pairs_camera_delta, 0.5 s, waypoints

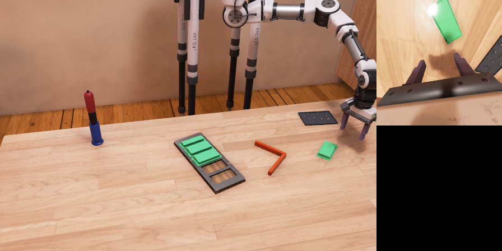R 626 23 1328, -1 81 59, -58 -48 65, 70. Base. Camera 894, 0 -81 -59

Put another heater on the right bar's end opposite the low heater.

position x=-79 y=+29 z=+7 rotation rx=+0.5 ry=-14.8 rz=-11.5 | base forward=+0 left=+0 turn_left=+0.0
